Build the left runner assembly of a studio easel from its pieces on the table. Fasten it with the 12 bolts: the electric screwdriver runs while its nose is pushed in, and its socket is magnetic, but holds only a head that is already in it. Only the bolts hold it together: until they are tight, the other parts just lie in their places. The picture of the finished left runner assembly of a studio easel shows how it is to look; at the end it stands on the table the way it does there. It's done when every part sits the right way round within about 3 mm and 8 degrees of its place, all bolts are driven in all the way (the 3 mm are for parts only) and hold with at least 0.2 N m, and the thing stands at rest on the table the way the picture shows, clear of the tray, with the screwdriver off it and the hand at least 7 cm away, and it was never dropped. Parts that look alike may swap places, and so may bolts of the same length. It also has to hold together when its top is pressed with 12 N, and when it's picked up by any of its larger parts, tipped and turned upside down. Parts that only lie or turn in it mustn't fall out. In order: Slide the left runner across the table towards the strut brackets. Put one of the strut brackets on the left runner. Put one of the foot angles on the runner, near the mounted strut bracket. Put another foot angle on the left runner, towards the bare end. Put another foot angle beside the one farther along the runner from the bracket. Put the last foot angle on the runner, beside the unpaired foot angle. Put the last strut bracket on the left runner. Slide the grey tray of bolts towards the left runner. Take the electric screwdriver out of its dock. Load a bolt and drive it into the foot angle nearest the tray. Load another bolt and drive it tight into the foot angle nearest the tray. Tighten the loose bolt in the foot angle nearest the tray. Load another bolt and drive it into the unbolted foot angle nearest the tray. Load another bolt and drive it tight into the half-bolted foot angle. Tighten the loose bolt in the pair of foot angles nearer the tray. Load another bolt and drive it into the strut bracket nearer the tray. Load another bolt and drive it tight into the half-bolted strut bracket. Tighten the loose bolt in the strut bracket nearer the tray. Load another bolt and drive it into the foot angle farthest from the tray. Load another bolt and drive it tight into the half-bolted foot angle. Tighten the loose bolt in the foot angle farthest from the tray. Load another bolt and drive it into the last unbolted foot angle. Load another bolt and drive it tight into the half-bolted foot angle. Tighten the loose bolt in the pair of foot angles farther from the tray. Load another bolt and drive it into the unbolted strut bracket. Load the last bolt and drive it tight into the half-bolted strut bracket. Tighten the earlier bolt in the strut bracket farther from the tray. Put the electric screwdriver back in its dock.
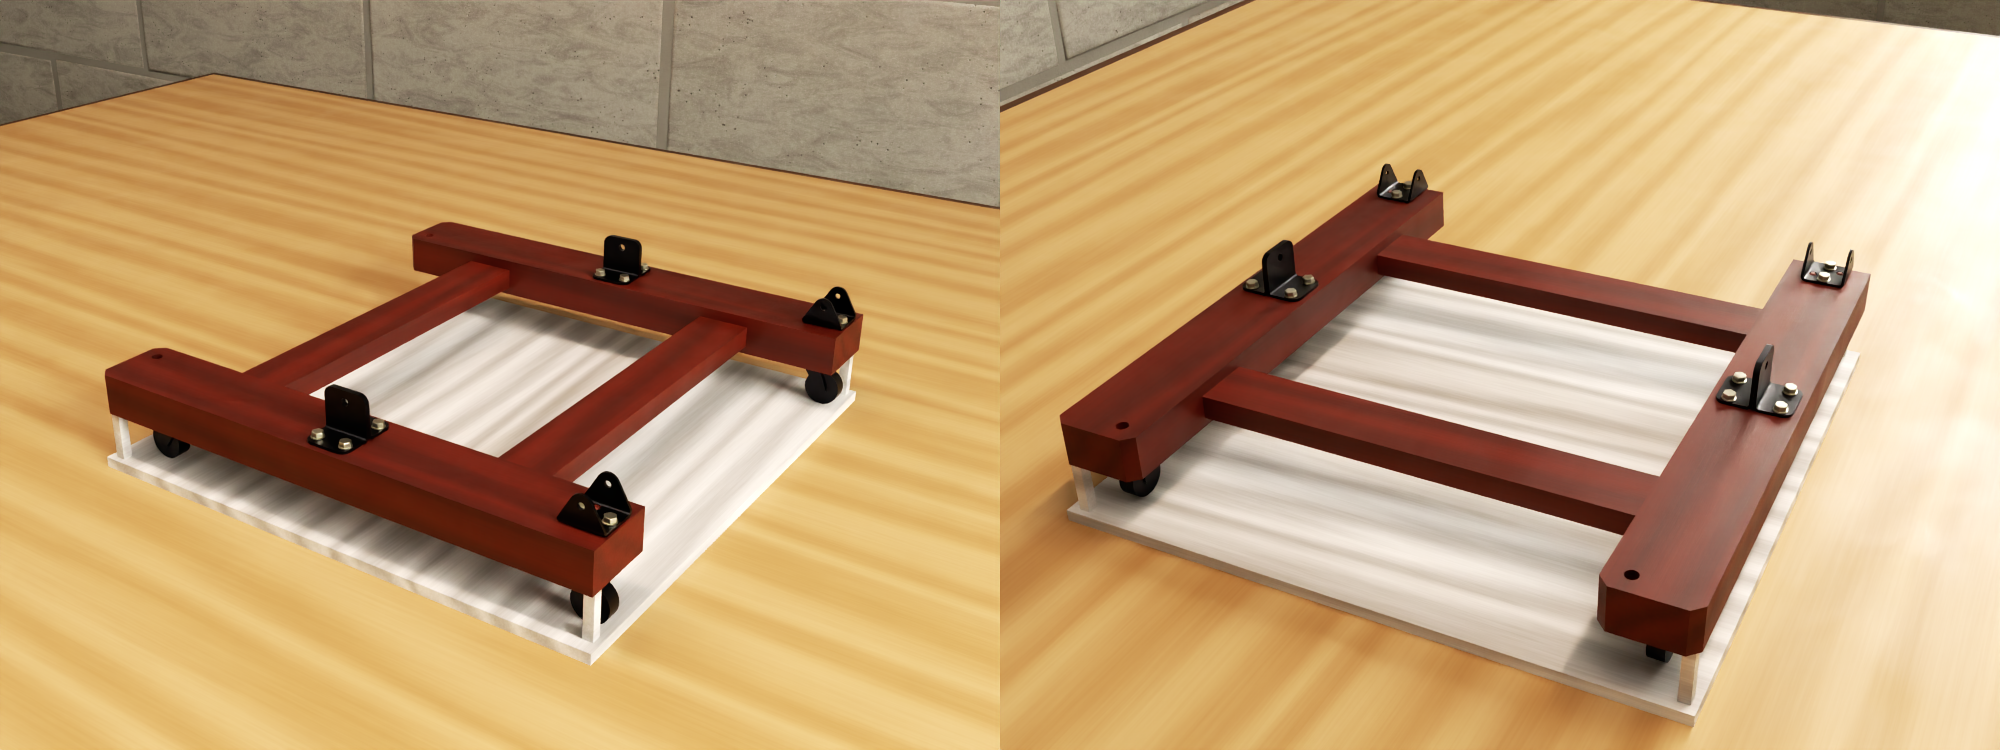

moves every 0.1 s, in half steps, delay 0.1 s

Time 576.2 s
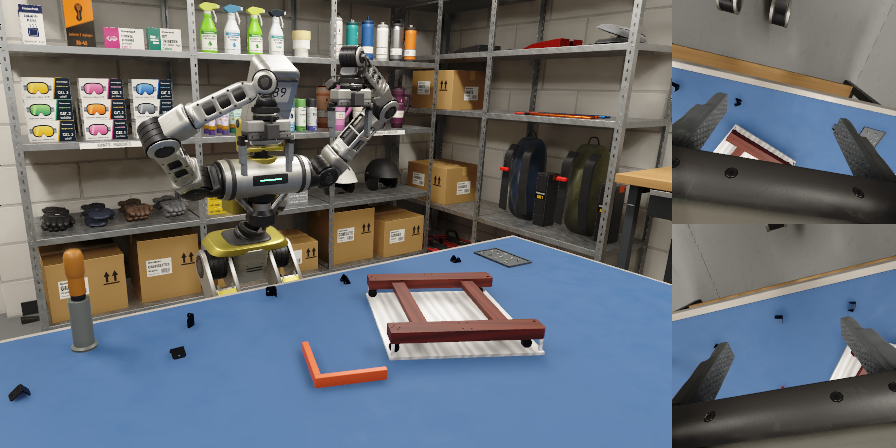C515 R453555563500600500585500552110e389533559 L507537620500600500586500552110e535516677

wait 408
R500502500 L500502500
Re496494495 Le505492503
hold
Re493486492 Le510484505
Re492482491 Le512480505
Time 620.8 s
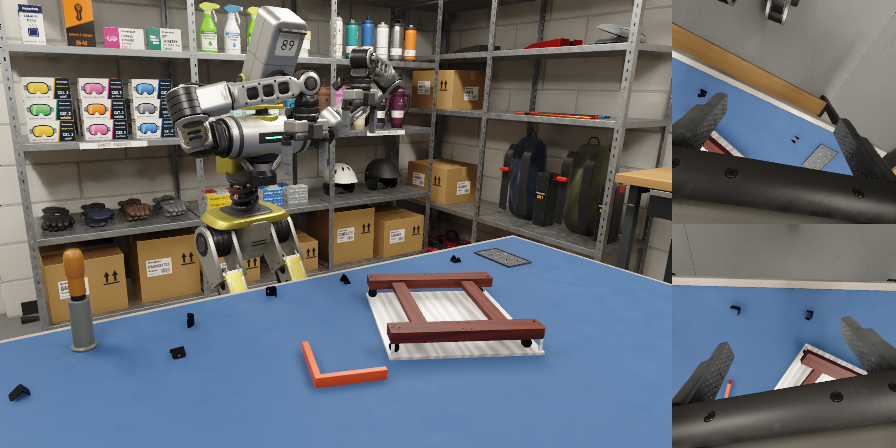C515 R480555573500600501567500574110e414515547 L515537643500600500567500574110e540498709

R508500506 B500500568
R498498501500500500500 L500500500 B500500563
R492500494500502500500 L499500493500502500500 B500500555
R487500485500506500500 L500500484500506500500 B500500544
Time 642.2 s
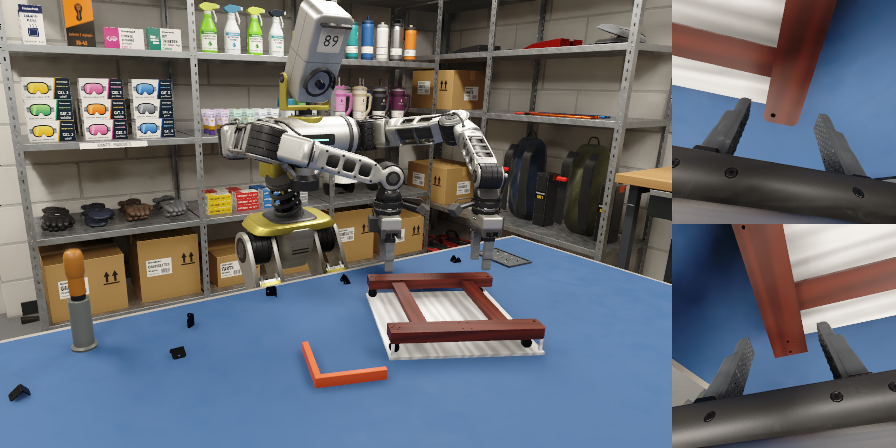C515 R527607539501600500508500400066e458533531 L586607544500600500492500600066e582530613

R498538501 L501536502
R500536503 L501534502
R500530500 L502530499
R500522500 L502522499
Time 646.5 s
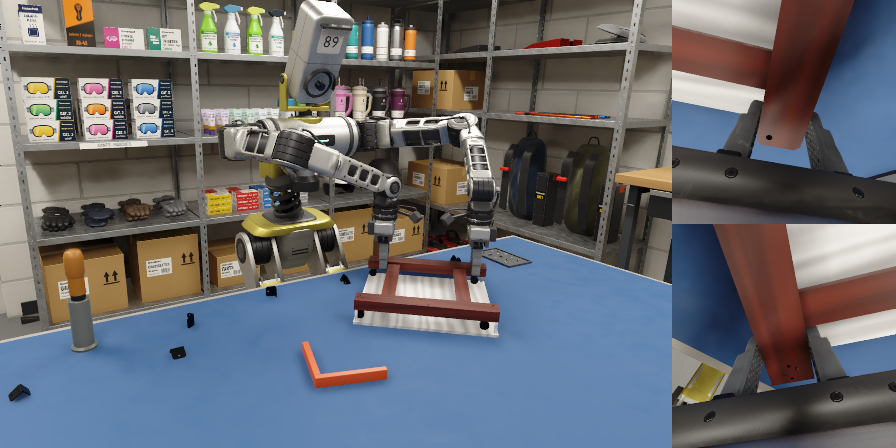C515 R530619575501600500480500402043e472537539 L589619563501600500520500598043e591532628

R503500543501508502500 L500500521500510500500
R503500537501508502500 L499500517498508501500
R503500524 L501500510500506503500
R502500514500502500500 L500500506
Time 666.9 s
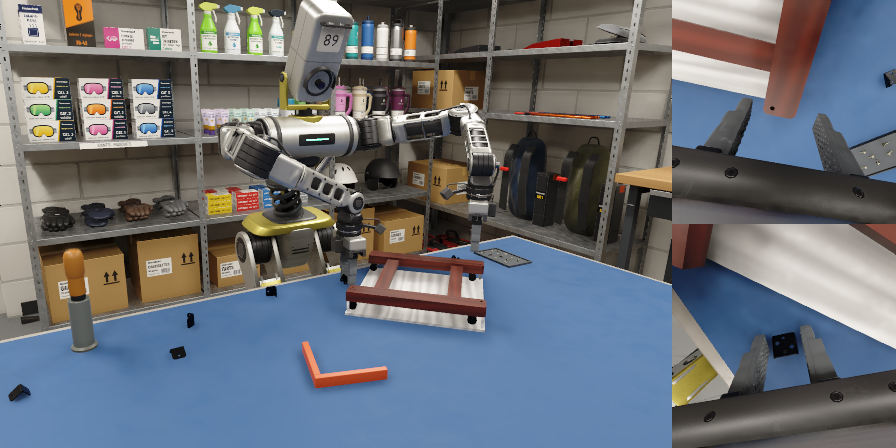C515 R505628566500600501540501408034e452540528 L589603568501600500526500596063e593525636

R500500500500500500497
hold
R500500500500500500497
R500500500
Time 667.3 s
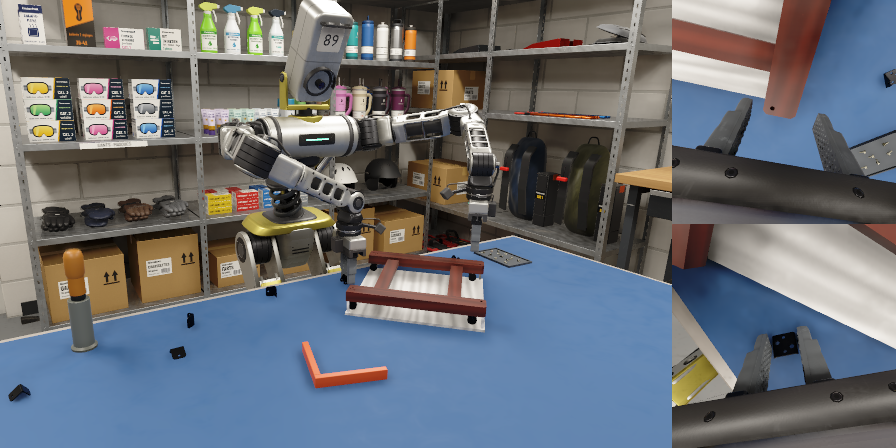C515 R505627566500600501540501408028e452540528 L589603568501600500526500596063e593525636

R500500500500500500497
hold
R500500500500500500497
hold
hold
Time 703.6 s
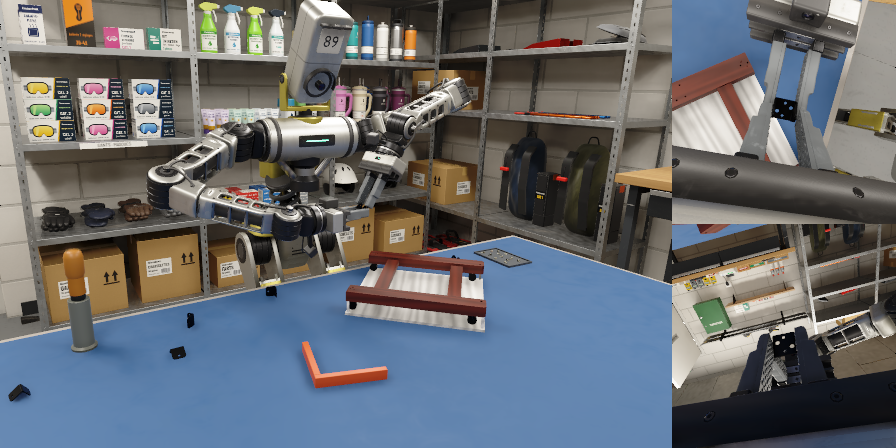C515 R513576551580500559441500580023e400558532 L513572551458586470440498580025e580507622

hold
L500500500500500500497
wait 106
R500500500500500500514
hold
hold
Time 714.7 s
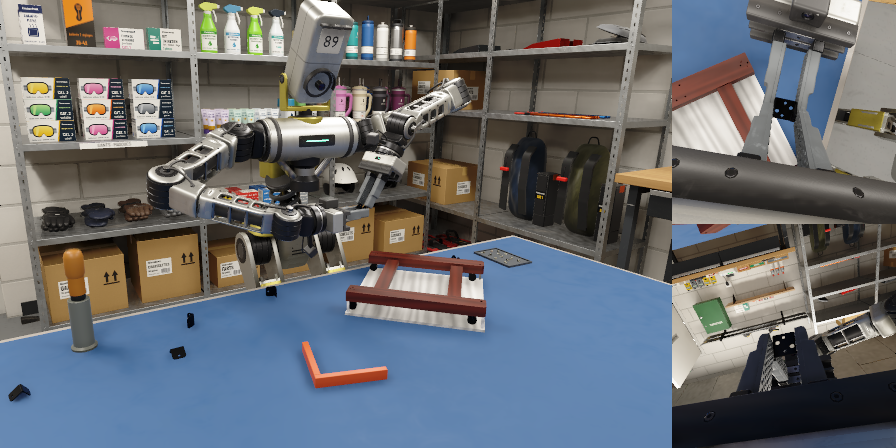C515 R513576551580500559441500580023e400558532 L513572551458586470440498580023e580507622

hold
R497500500 L501498502
R490498495 L504494505
R481498487 L508488509500502497500
R469500479498498501500 L513486518502508496500
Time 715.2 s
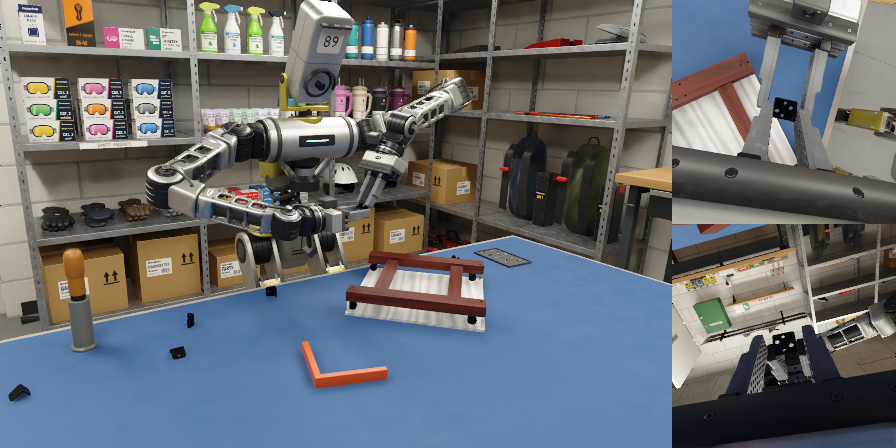C515 R512575551580500559441500580037e399558532 L514572551458586470440498580023e580507622

R456506477495492504500 L515494529503518492500
R450514480488480511500 L515518545507530483500
R453520485480468517500 L514542559512542477500
R456528496470454523500 L517558568512550471500e496504490
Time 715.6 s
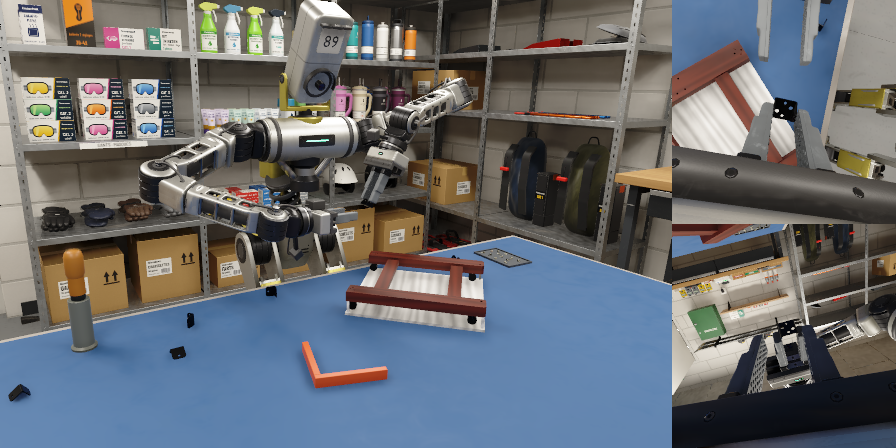C515 R503577546576506565435501576037e396555533 L517571558462590478451500587023e582508625

R457536503461444526500 L516566571509556468500
R457538503456440525500 L518570569507558465500
R459540501452438524500 L518572566505556466500
R457540500449436518500 L514570559501550470500e482496476
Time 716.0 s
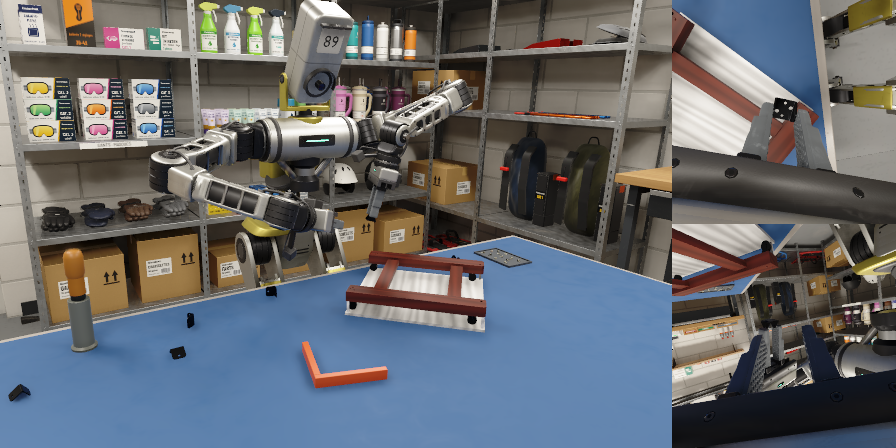C515 R494584546543537582411503545037e405548528 L521586573480598497491501600023e581509622

R456538496448436511500 L512566550499542474500
R459538493447438503500 L509556535498530483500
R461536492448438498500e523466496 L504544520499516490500
R465534491448438492500 L502530509499506496500
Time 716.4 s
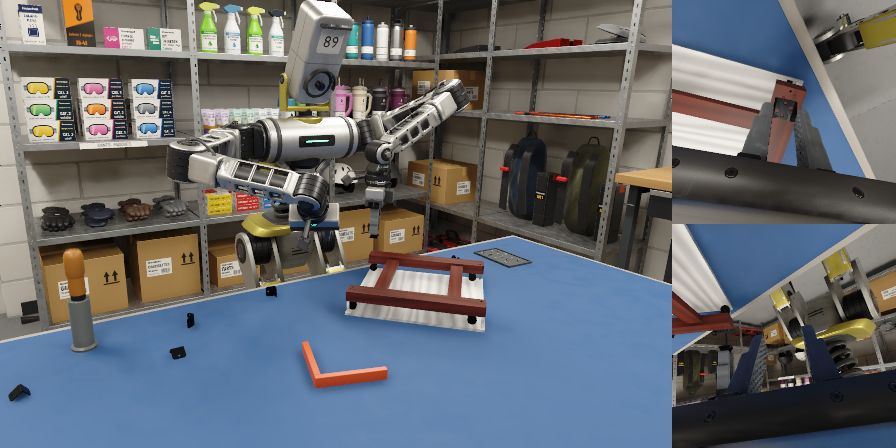C515 R484592545500571571400503497037e415542525 L523600584498600500524500597023e577509617

R468532488450438485500 L500518503
R468532488453438480500 L500508500500500500500
R470532487456438474500
R473532487462436469500
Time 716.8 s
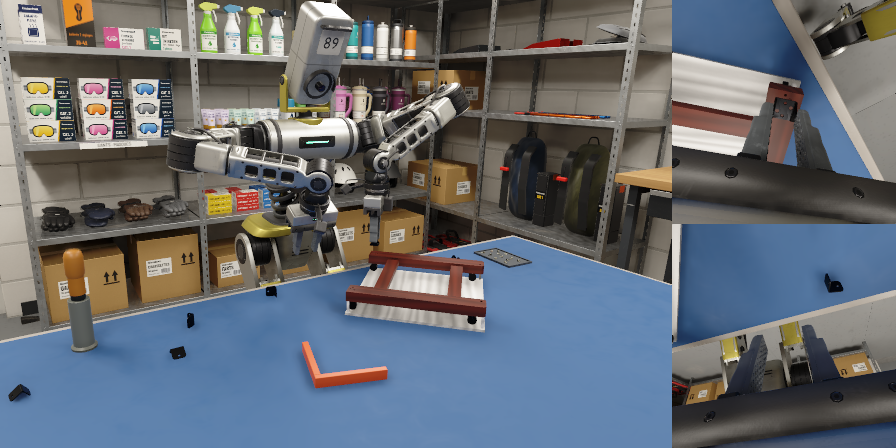C515 R477600543483593534413503450037e415537525 L524605585500600500526500596023e577511615

R474530488469432471500
R472532492478430474500
R470532497486426481500e445508519
R467534499494422490500 Le497494497
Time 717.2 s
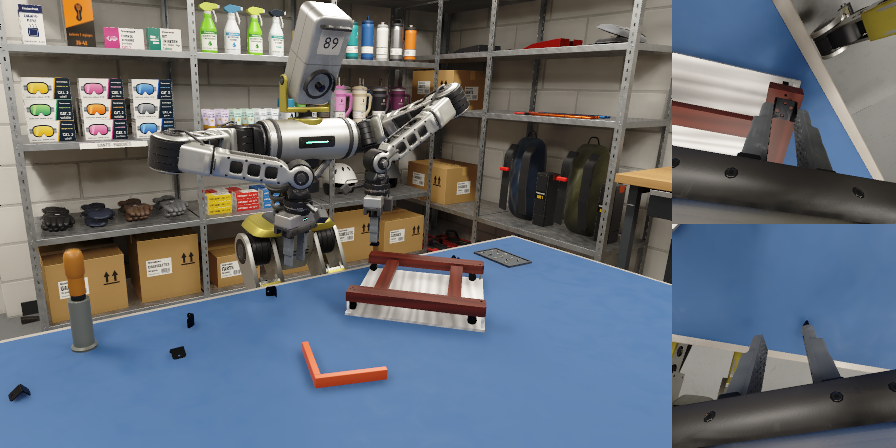C515 R471607540495600504450501413037e403539528 L524605585500600500526500596023e577511615

R466534501498424494500
R466530501500430497500 L500500500
R470526502500438500500
R482516500500456500500
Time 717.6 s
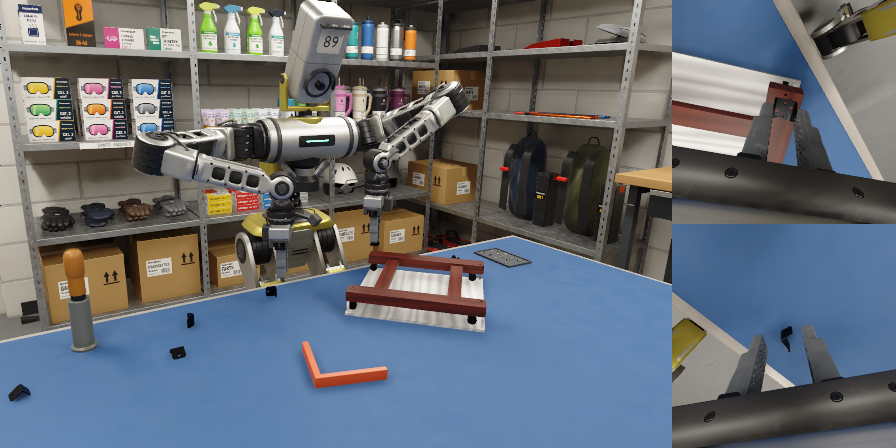C515 R463614540501600500505500400037e394540532 L524605585500600500526500597023e576510614

R490510498501474502500
R496504498
R498500501500498500500
R500500500
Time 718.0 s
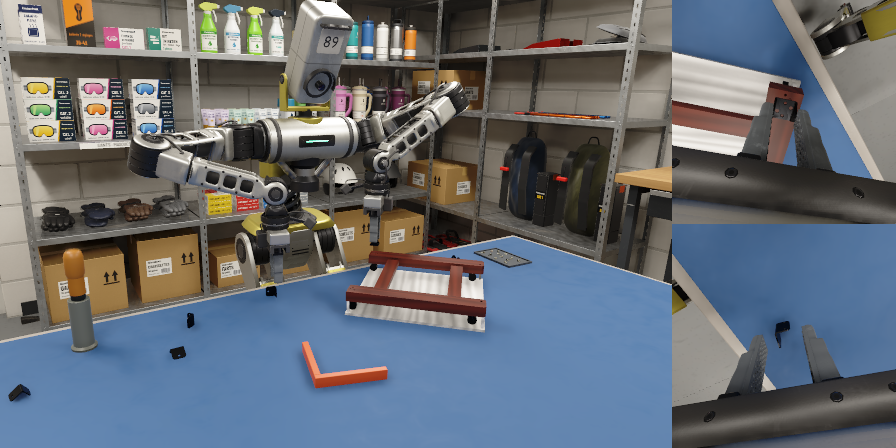C515 R460617540500600500528500404037e392541533 L524605585500600500526500596023e576510615

hold
R500500500
hold
hold
hold
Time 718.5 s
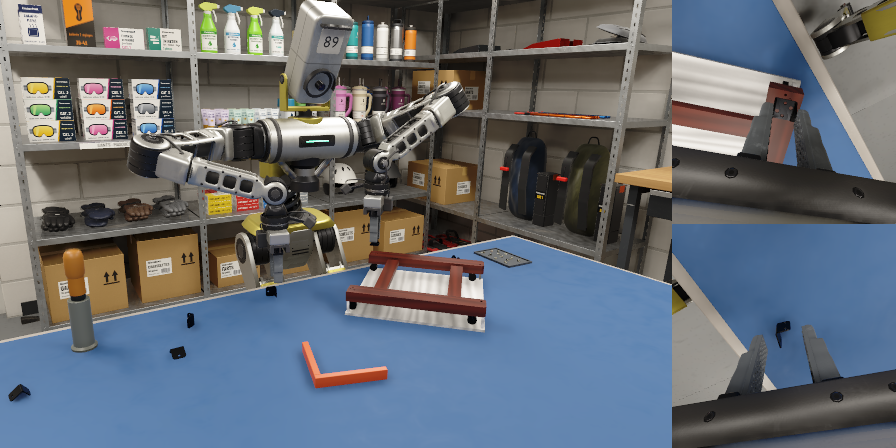C515 R460617540500600500528500404037e391541533 L524605585500600500526500596023e576510615

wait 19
L500504500
L501510502500500497500
L503516500
L503522500500500497500
L502524499
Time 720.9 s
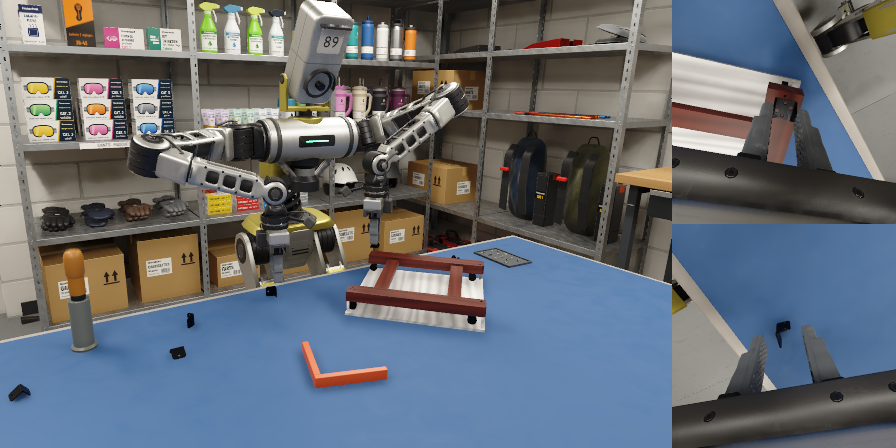C515 R460617540500600500528500404037e391541533 L524607585502600500526499596023e576511613

L500522500499500498500
L502514499
L501508502
hold
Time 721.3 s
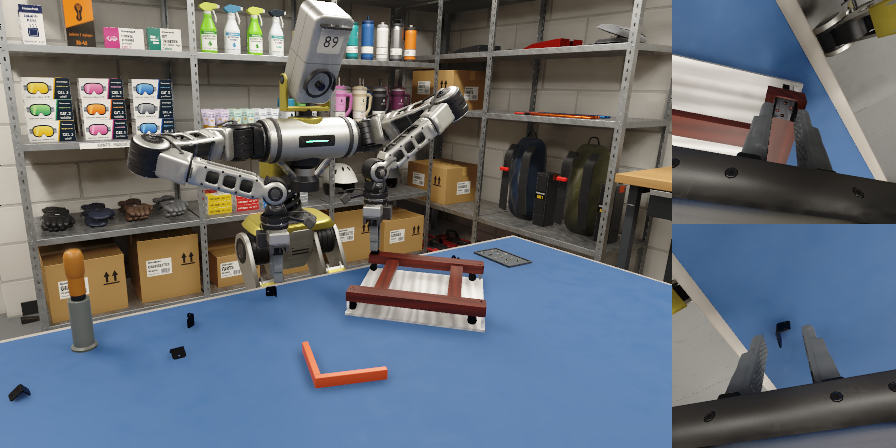C515 R460617540500600500528500404037e391541533 L524611585503600500526500596023e575514611

hold
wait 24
L501508502
L501512502
hold
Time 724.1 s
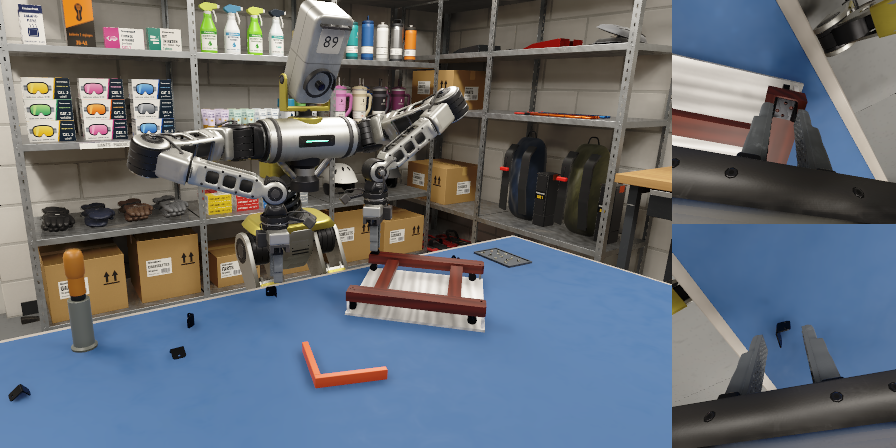C515 R460617540500600500528500404037e391541533 L524611585503600499526500596023e575514611

hold
hold
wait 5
L501506502502500499512
hold
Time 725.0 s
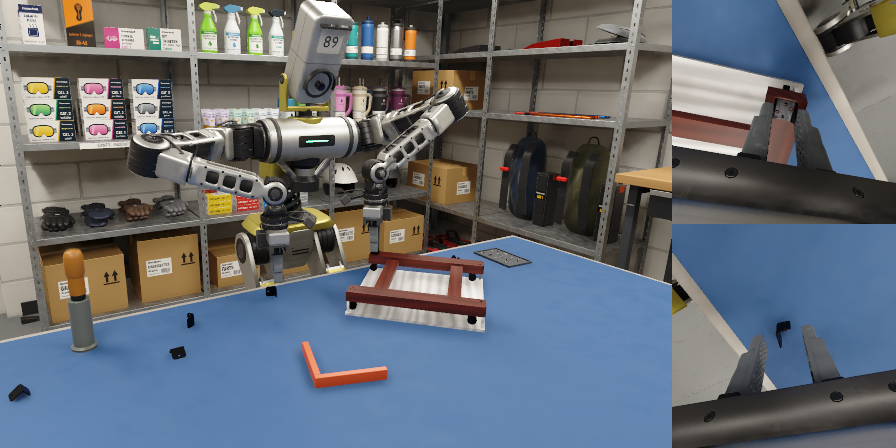C515 R460617540500600500528500404037e391541533 L524612585503600499526500596023e575514611

hold
hold
L500498500
L502492499
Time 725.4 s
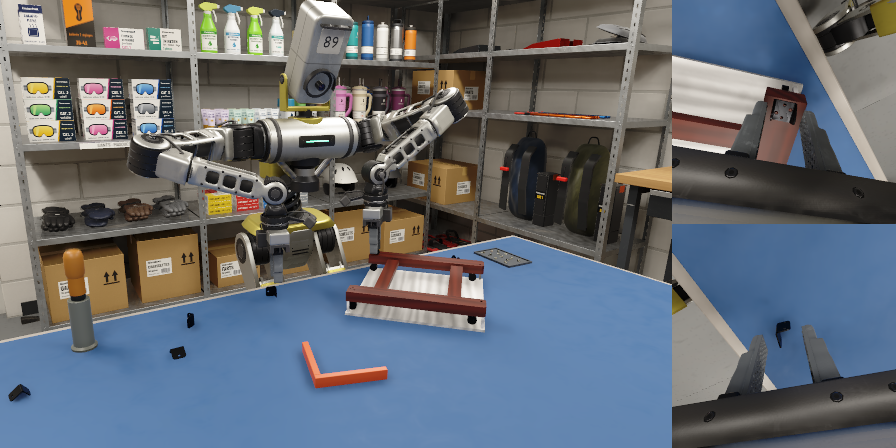C515 R460617540500600500528500404037e391541533 L525612585504600500526499596035e575515610

L502480499
L500470500
L497464500
L497462500
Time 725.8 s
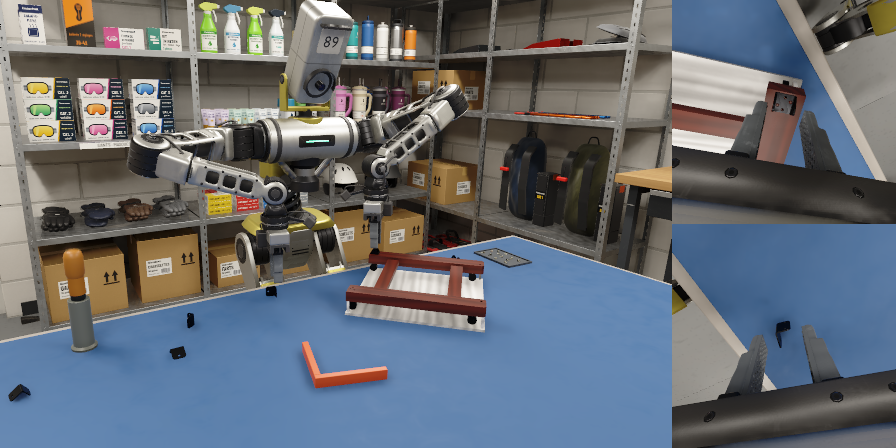C515 R460617540500600500528500404037e391541533 L525607585503600500526499596035e576512612

L498468501
L500480500
L500490500e498488504
hold
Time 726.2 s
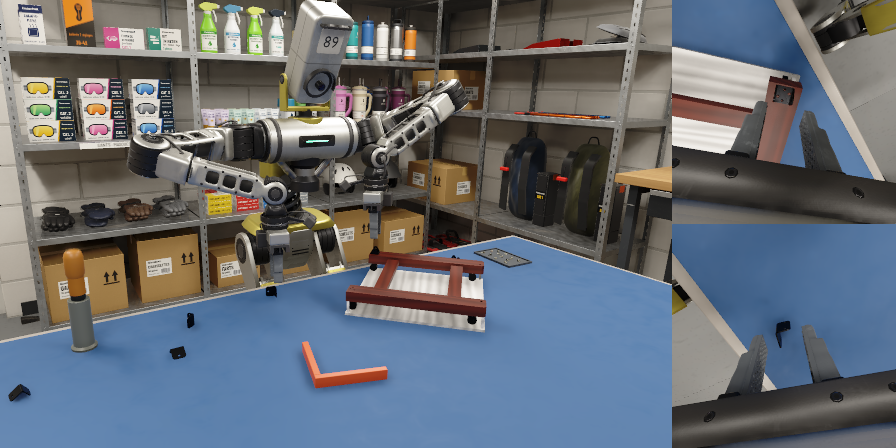C515 R460617540500600500528500404037e391541533 L524601585503600500526499596035e576509615

hold
hold
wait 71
R500504500500500500503
R500510500500498500500
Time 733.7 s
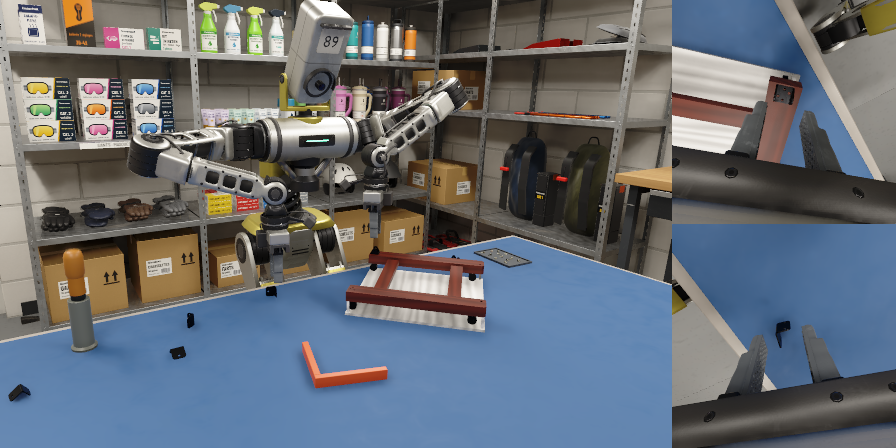C515 R460617540500600500528500404037e391541533 L524601585503600500526499596035e576508615

R498518501500498500497
R498530504500498500500
R500538503500496500500
R500536500
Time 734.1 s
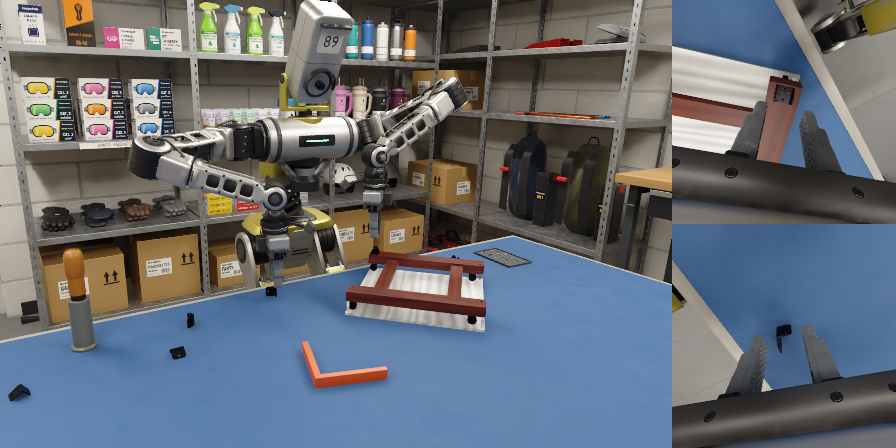C515 R460621541500600500529500404037e392542533 L524601585504600500526499596035e576508615

R498530501
R498520501
R500510500500500500503
hold
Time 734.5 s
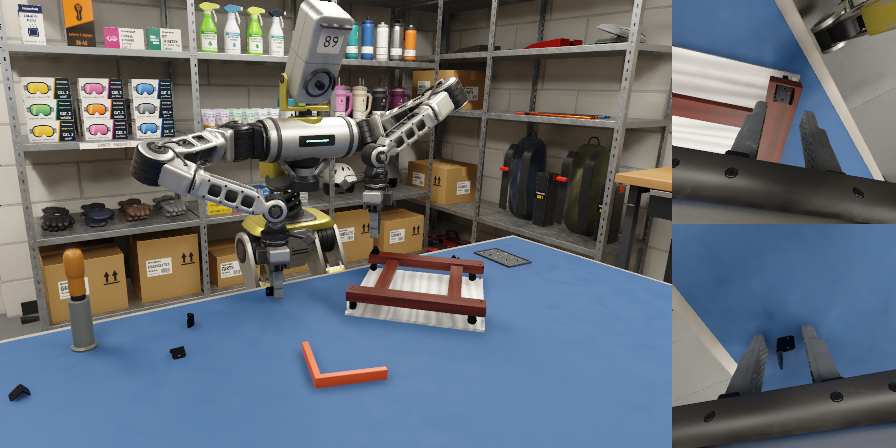C515 R460627541500600500531500405037e393545532 L524601585504600500526499596035e576508615

R500500500500500500497
R500500500
R500500500500500500497
hold
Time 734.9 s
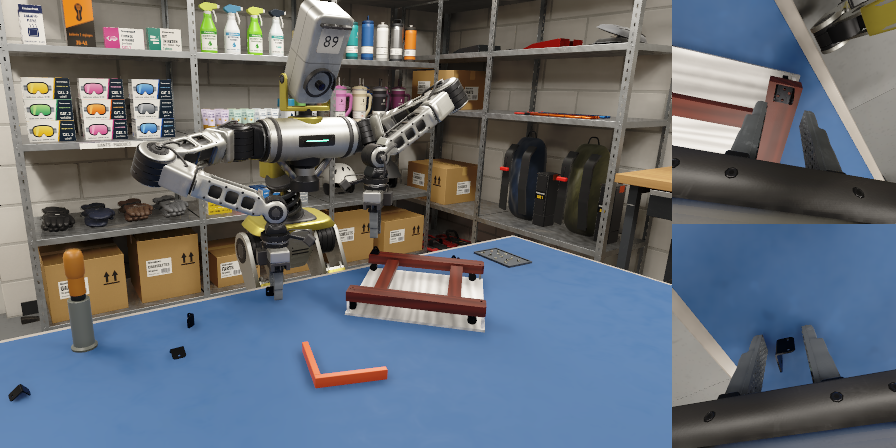C515 R460628541500600500531500405037e394545532 L524601585504600500526499596035e576508615

R500500500500500500497
hold
R500500500500500500497
hold
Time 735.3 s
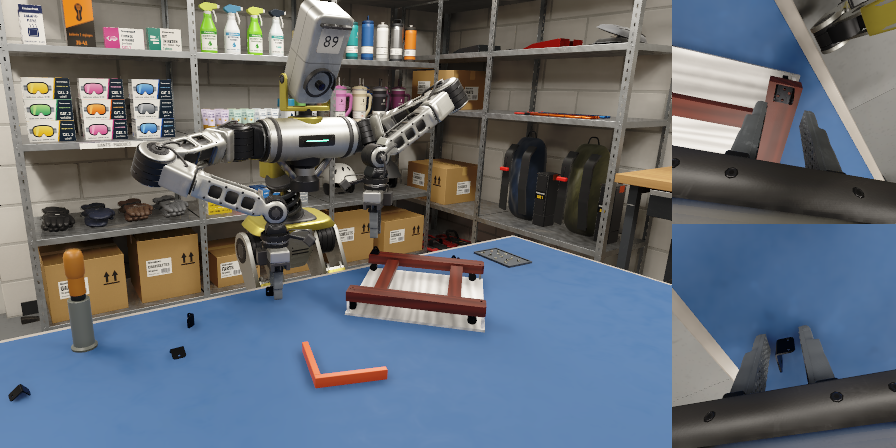C515 R460628541500600500531500405031e394545532 L524601585504600500526499596035e576508615

R500500500500500500497
hold
R500500500500500500497
hold
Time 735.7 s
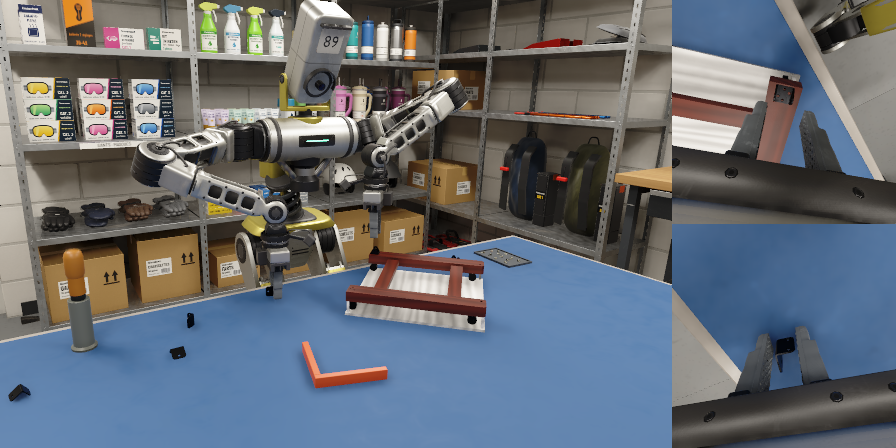C515 R460628541500600500531500405025e394545532 L524601585503600500526499596035e576508615

R500500500500500500497
hold
R500500500500500500497
hold
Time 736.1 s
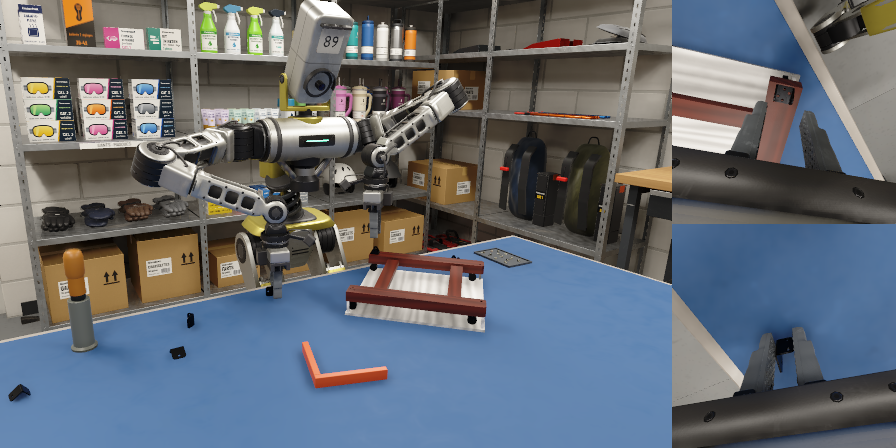C515 R460628541500600500531500405019e394545532 L524601585503600500526499596035e576508615

R500500500500500500497
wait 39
R500496500
R500488500
R501474502500502500500
R503458503500506500500
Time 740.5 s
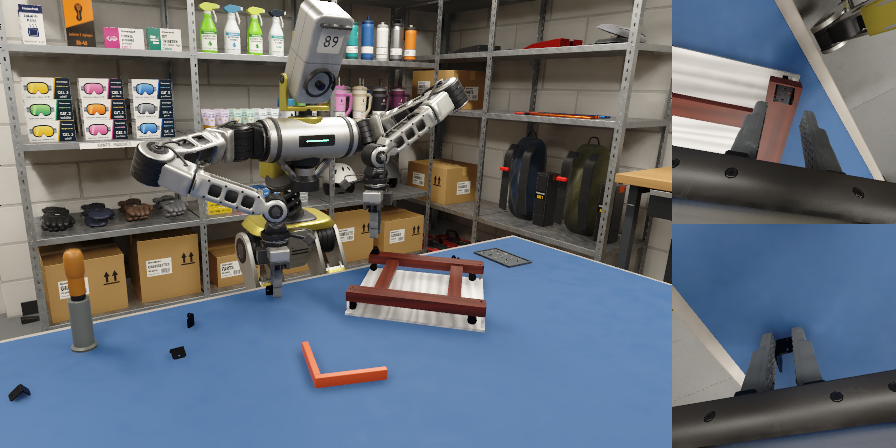C515 R460627541500600500531500405018e393545532 L524601585503600500526499596035e576508615

R510450502500518500500
R520450501500534500500
R532454504500550500500 L499494496500502500500
R541460504500566500500e540484481 L496486490500504500500
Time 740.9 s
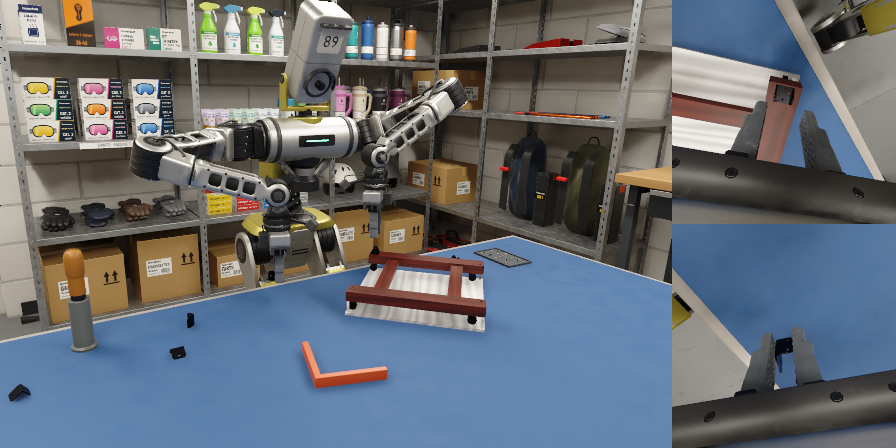C515 R462616541500600500517500401018e393542532 L524601585504600500526499596035e576508615

R544464504503576503500 L494472478498510501504
R543466507505578509500 L491456468500518503500
R540468510509576516500 L487440455501524502500
R539470511516574521500e566486482 L484430448501528502500
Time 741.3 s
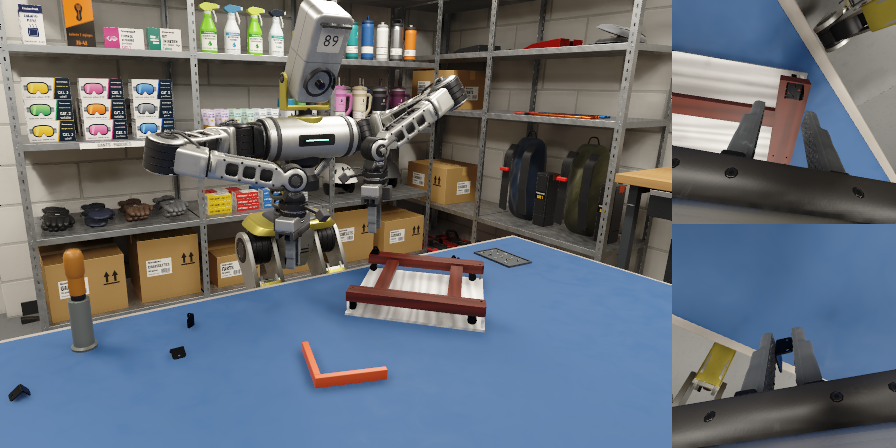C515 R472608543498600502463501407018e403539528 L523595581503600499534500594039e575506616

R536472514524570527500 L481428445501530502500e478486490
R534472515531566529500e557496490 L480428443500530500500
R534468515539564527500 L481426445500532500500e474496485
R536466517544562523500e531506496 L481424442500532500500
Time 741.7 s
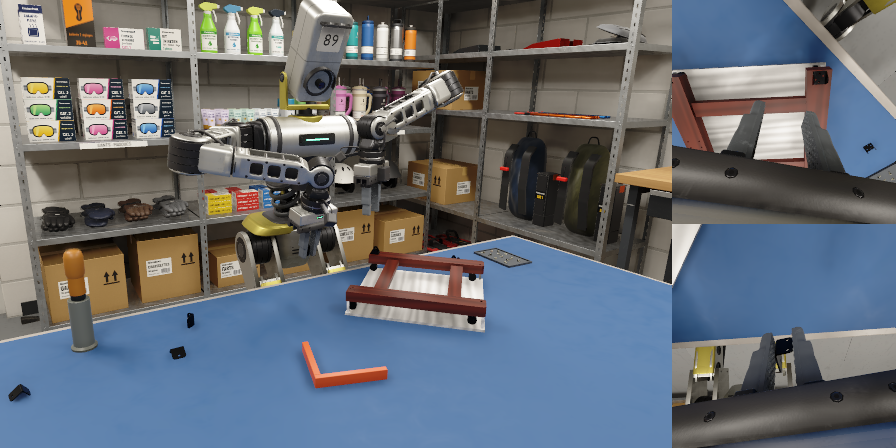C515 R480602545485596525420502440018e417538525 L519579569502600500554499584039e571502613

R538470520548560519500 L483430444501530502505e469500479
R544466517549562513500e506518500 L484428445501528502500
R543468519552562508500 L483446454501526502497e467500478
R544466514552560499500e474526504 L486466459500522500500
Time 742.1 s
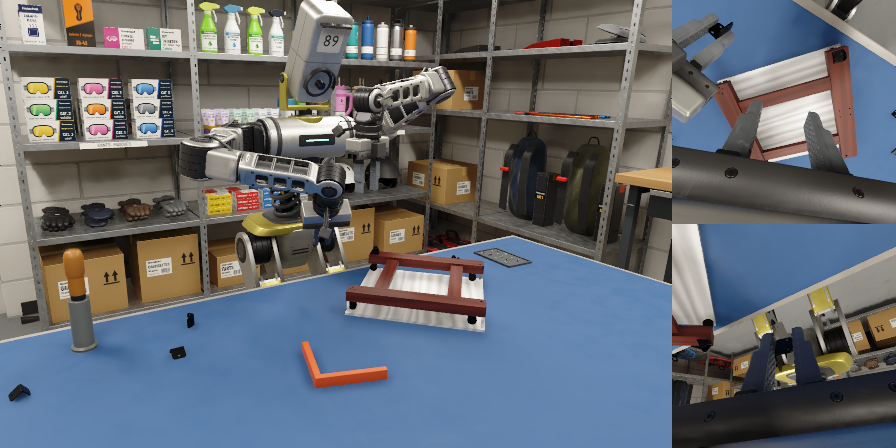C515 R489594549493578563401502485018e422541524 L515563556501600500572499569044e564500608

R547470512553560494500 L491496471500516500500
R551464506550562488500 L496516483
R551464506549562484500 L499530493500502500500
R551460503546562476500 L500526497
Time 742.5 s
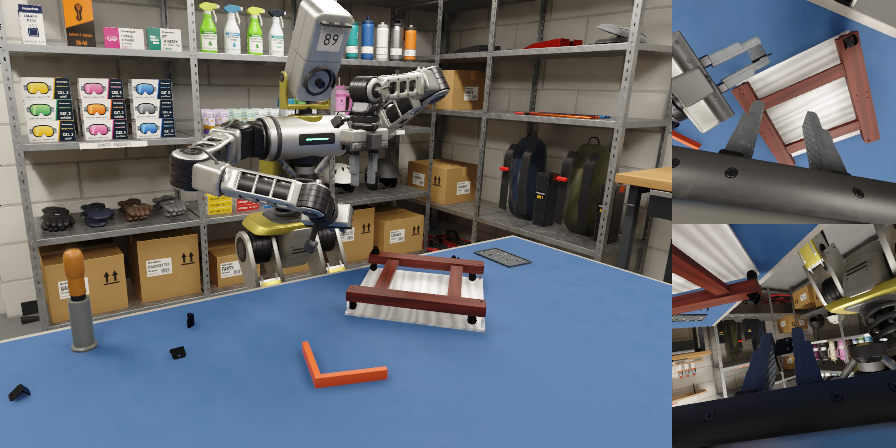C515 R499586552530547583406503533018e414548526 L512560550500600500580500560041e560501604

R547462499540558473500 L500516500
R543466497534554473500
R533474498527544476500
R520484499518528484500
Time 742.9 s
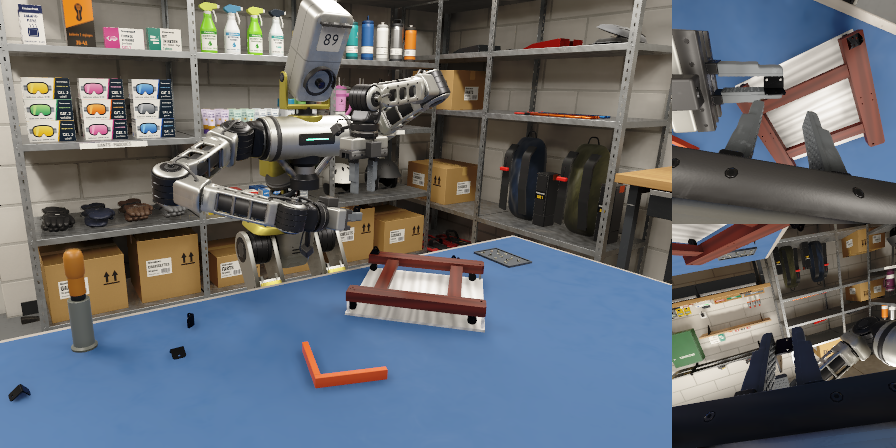C515 R510578551571512570430502571018e403557531 L512563549500600500580500560041e560503603

R511492498511516491500
hold
hold
R500500503
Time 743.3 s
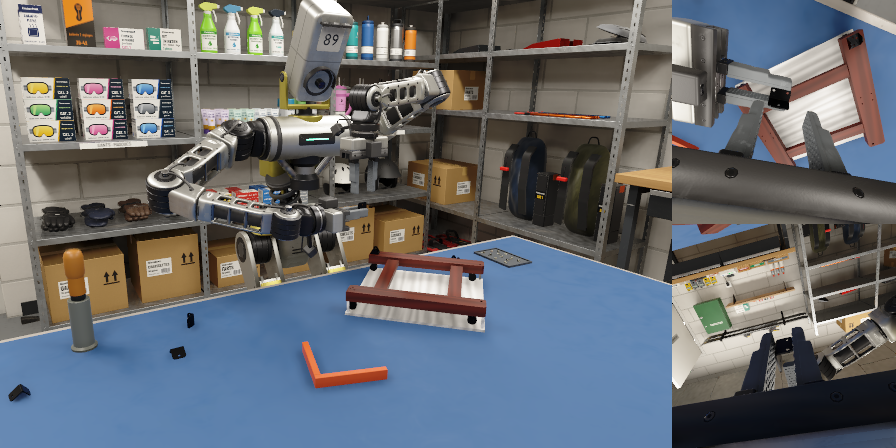C515 R513575551581500559441500581018e400561533 L512563549500600500580500560041e560503603

hold
hold
hold
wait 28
L499504498
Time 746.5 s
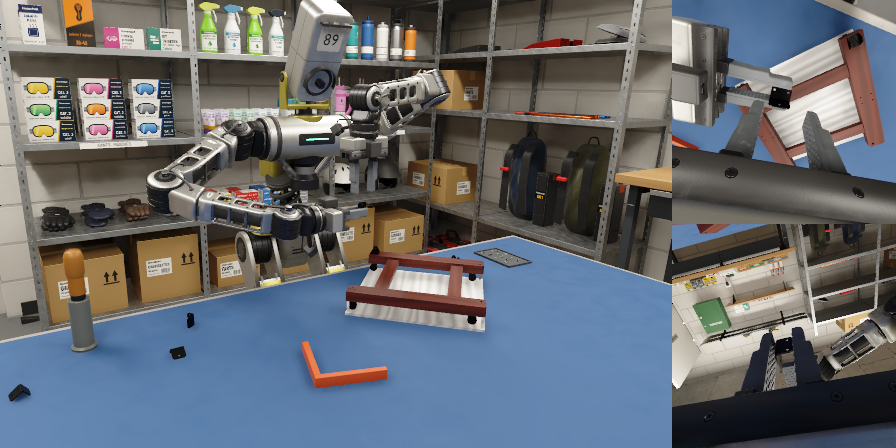C515 R513575551580500559441500580018e400561533 L512563549500600500580500560041e560503603

L499510498
L499520496499502498500
L499528496
L497530497
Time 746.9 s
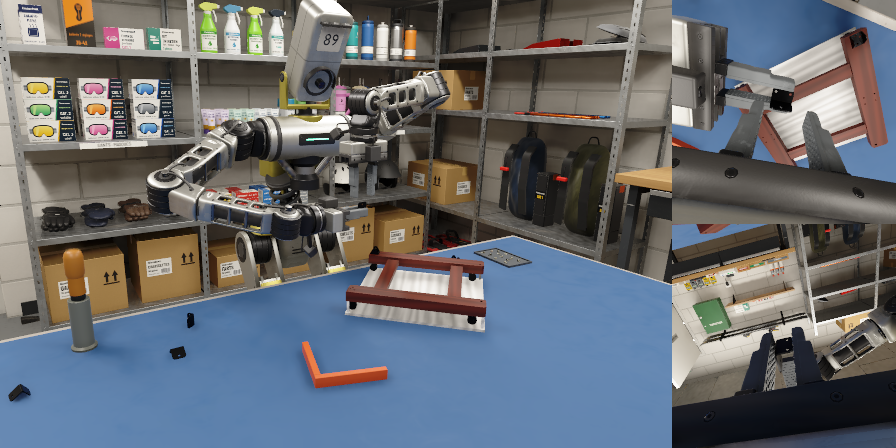C515 R513575551580500559441500580018e400561533 L512567549501600500581499559041e560504602

L499526498
L499520498
L499512498
L499506498
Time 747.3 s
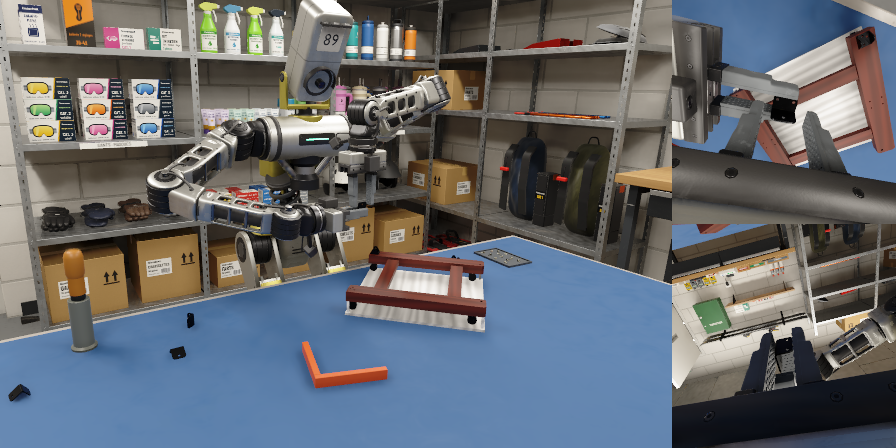C515 R513575551580500559441500580018e400561533 L512572548501600500581499559041e560507601

hold
hold
L500500500500500500497
hold
L500500500500500500497
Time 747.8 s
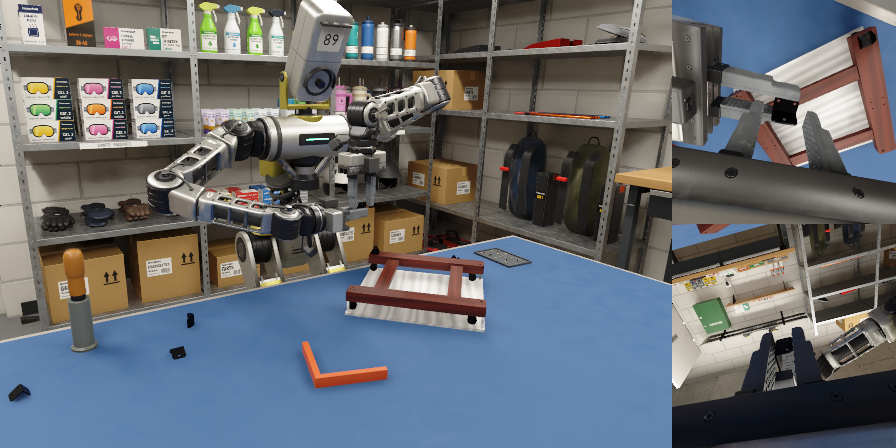C515 R513575551580500559441500580018e400561533 L512572548501600500581500559038e560507600

hold
L500500500500500500497
hold
L500500500500500500497
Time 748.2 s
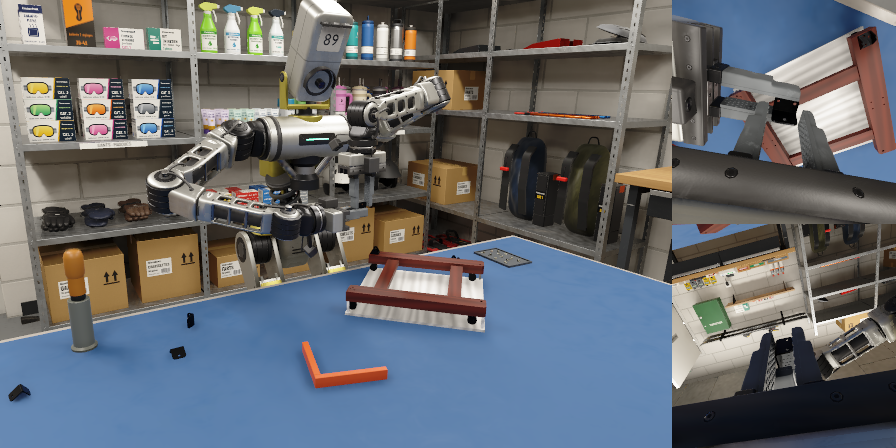C515 R513575551580500559441500580018e400561533 L512572548501600500581500559032e560507600

hold
L500500500500500500497
hold
L500500500500500500497
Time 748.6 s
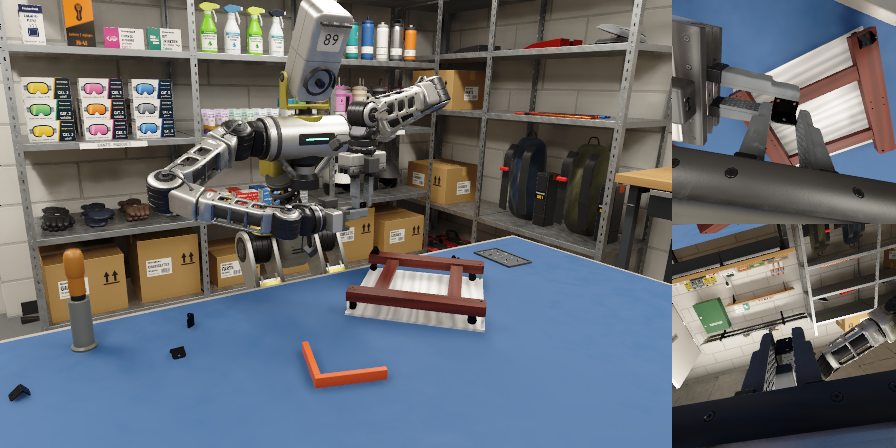C515 R513575551580500559441500580018e400561533 L512572548501600500581499559026e560507600

hold
L500500500500500500497
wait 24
R500500500500500500514
hold
hold
hold
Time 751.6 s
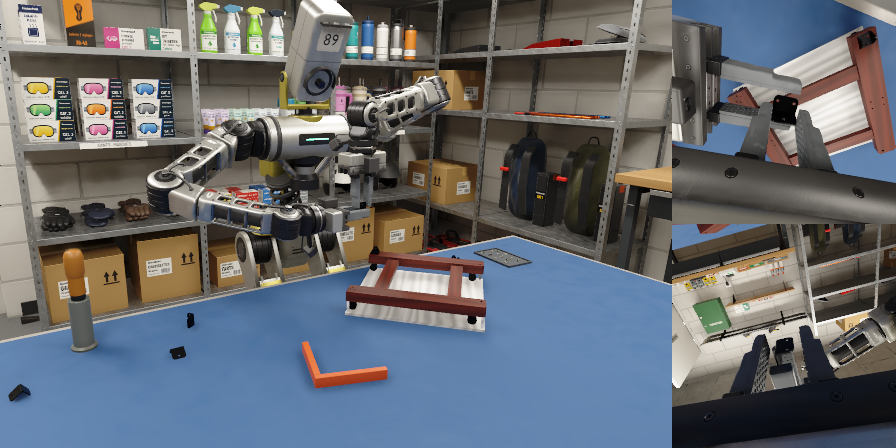C515 R513575551580500559441500580032e400561533 L512572548501600500581499559025e560507600

hold
R496500495 L500494500
R489500491 L500486500
R477500483 L505480503500502500500
R466500476498500501504 L512480508500508500500
